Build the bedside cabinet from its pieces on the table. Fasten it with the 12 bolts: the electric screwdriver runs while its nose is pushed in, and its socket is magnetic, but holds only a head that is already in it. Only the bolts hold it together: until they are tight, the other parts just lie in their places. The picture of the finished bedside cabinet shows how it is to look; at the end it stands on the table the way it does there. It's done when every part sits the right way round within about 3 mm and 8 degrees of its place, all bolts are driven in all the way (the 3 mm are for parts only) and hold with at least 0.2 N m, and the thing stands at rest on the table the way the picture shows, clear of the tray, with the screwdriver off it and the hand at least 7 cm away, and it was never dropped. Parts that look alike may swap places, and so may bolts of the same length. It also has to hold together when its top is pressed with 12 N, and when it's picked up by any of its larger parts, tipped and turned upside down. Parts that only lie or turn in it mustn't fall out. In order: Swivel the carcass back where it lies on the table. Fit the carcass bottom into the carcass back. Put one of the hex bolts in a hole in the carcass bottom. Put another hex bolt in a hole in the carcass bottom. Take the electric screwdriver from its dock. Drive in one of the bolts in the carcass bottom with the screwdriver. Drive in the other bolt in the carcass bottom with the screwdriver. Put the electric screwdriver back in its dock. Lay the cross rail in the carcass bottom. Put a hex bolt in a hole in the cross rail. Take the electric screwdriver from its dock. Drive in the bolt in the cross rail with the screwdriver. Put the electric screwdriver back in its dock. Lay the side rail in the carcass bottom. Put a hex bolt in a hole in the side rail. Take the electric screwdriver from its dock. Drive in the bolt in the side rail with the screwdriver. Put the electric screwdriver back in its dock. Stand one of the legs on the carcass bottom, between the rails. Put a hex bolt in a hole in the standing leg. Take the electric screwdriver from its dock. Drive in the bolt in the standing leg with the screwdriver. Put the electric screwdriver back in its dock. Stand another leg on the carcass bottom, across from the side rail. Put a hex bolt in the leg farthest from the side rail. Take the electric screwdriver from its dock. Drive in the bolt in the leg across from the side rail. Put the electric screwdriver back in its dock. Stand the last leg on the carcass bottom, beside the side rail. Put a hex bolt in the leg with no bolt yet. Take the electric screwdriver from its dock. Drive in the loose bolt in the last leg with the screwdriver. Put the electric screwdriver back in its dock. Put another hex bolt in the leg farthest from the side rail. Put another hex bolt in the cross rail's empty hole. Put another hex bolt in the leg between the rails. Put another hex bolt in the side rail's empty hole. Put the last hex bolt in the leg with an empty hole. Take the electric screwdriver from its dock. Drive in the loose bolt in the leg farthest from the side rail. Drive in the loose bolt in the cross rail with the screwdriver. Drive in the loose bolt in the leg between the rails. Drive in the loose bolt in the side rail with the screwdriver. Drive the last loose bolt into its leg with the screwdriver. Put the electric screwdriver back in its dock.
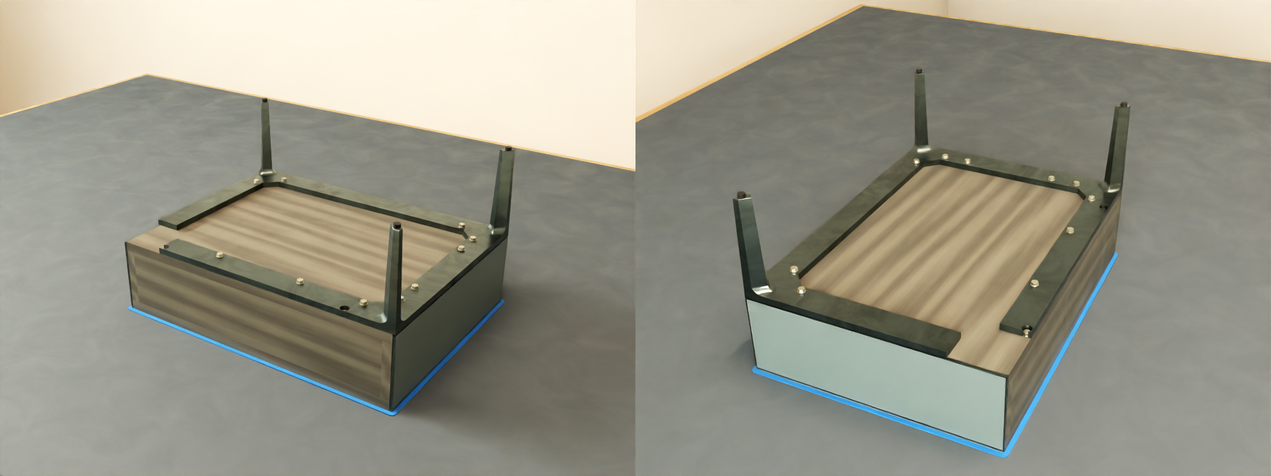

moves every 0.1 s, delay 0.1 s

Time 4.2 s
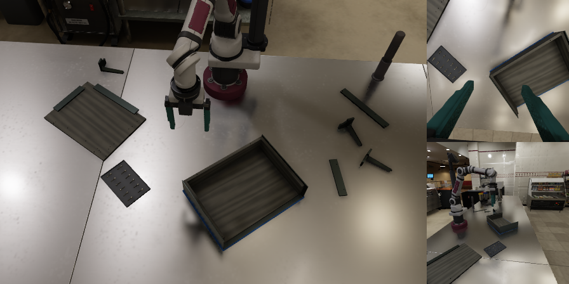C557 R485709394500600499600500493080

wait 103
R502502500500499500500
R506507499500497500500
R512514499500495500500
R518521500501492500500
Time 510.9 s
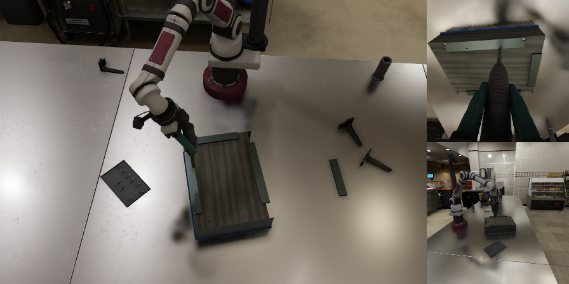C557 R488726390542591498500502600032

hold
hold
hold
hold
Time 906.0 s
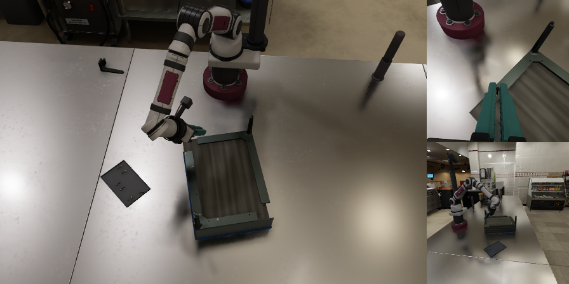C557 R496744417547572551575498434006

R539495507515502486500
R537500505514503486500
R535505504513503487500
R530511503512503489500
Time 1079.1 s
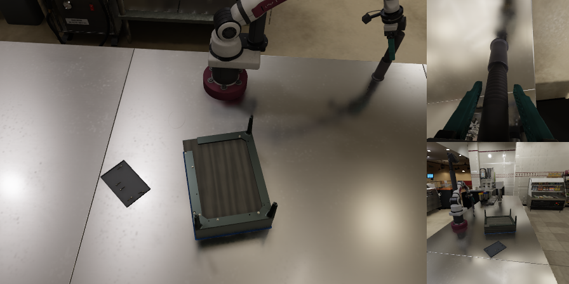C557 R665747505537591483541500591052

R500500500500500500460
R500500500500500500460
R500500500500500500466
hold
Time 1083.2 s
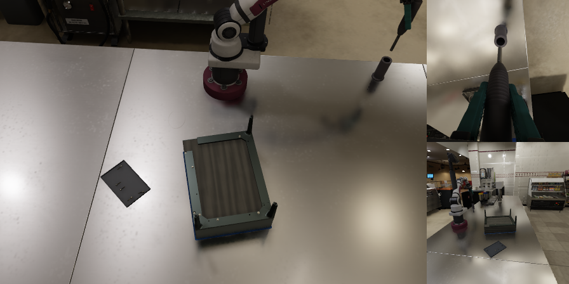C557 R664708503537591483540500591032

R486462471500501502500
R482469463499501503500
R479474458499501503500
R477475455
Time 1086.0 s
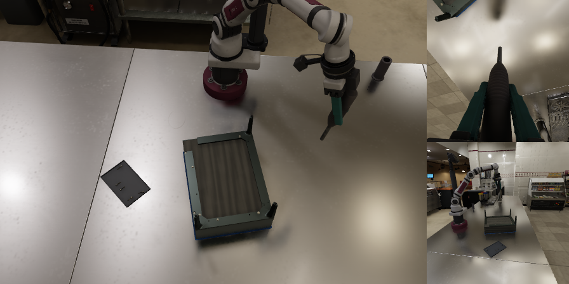C557 R577686384530594486548498588032

R461518466498502499500
R463520468498502499500
R463524470498502499500
R463527471498502499500
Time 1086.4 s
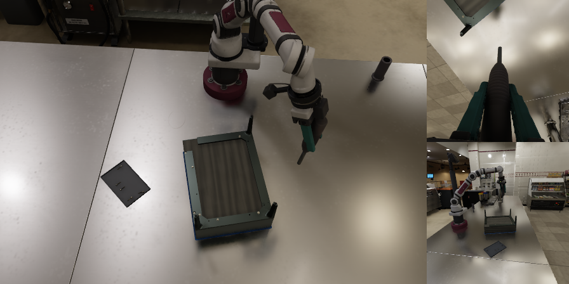C557 R561694370532593484550498587032

R463530470498502499500
R463532470498502499500
R464531472498501499500
R468529476498501499500
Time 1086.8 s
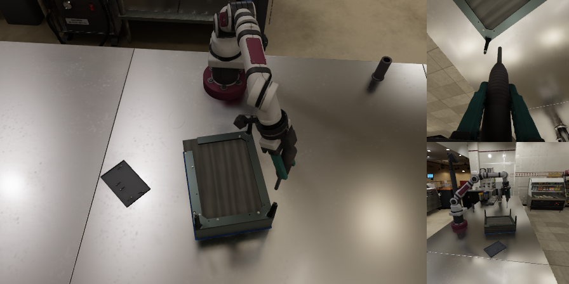C557 R544708357534592481552499586032

R477527482498502499500
R485523487
R492517493
R497510497
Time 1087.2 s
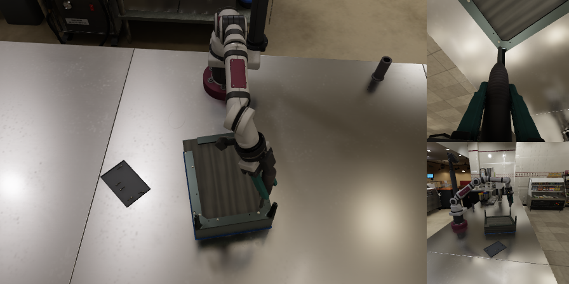C557 R536718351535591479553499585032

R500504500
hold
hold
hold
hold
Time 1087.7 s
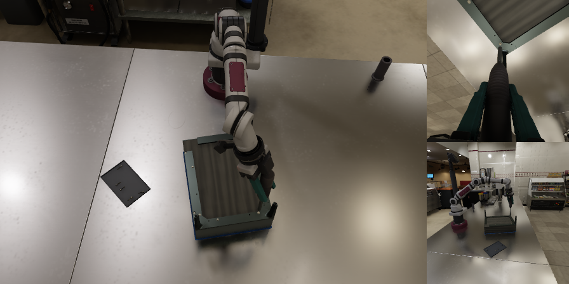C557 R536720351535591479553500585032

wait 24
R500502500
R499507500
R499508500
R499506500
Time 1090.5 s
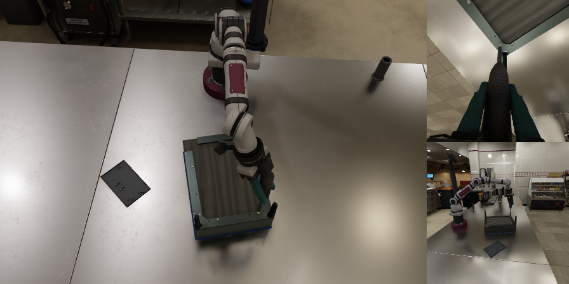C557 R536722351535591479553500585032

R500503500
hold
R500501501
R500502500
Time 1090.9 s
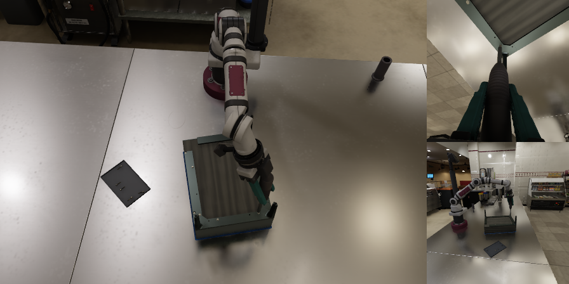C557 R536723351535591479553500585032

R500502500
R500502500
R499502500
R500502500
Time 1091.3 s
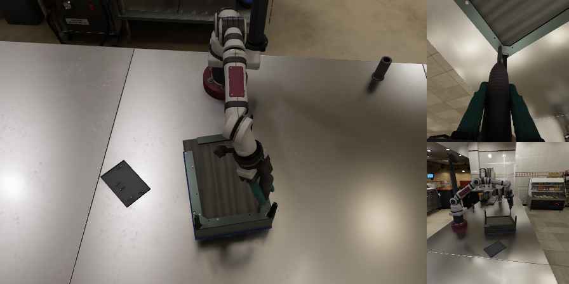C557 R536725351535591479553500585032

R500501500
R500502501
R500502500
R500502500
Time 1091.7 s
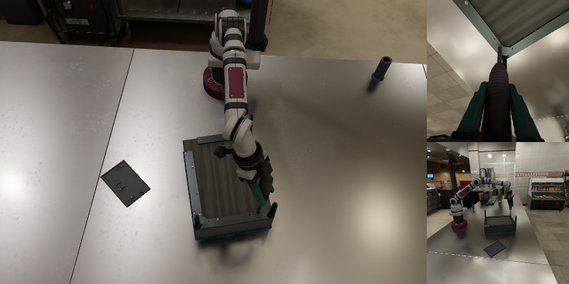C557 R536725351535591478553500585032

R499503500
R499503500
R500503500
R500504500
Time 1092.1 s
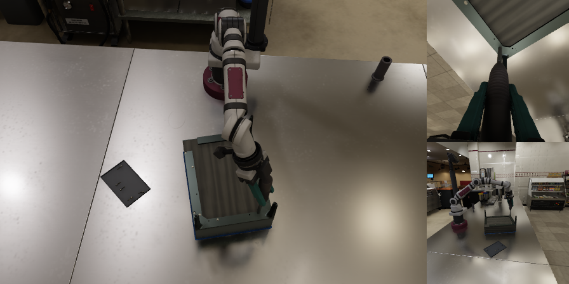C557 R536726351535591479553499585032

hold
hold
R500504499
hold
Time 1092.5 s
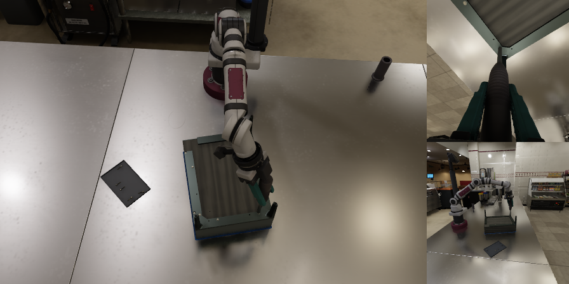C557 R536726351535591479553499585032

hold
R499503500
hold
R500504499499500501500
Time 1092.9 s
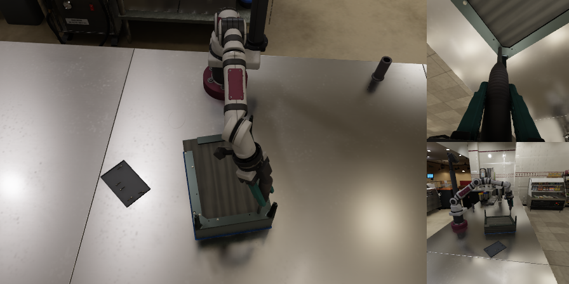C557 R536727351535591479553499585032

R500504499
hold
hold
hold
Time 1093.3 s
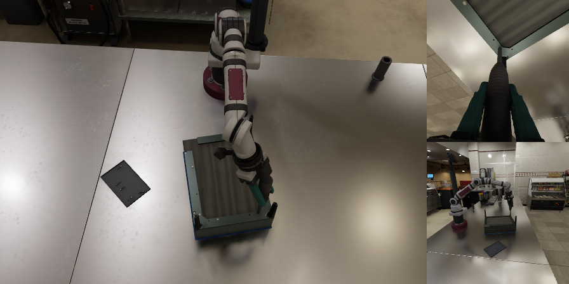C557 R536727351535591479553499585032

R499504499
hold
hold
hold
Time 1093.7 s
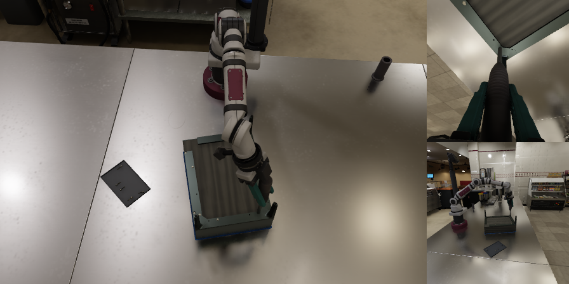C557 R536727351535591479553499585032

hold
hold
R500504499
hold
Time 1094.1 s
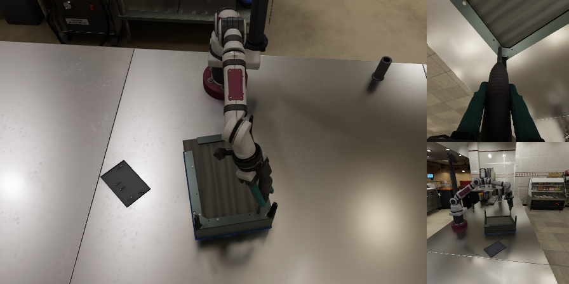C557 R536727351535591479553499585032

hold
hold
hold
R499504499
